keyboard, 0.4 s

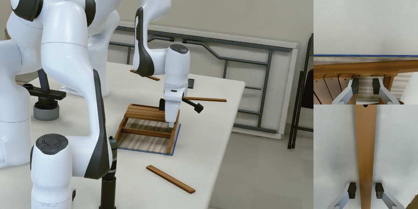R -190 736 974, 0 100 0, -16 0 -99, 35. L 110 682 1711, 0 100 0, -13 0 -99, 25. Camera 751, 3 34 94, 100 -8 0

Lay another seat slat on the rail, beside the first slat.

R> x35
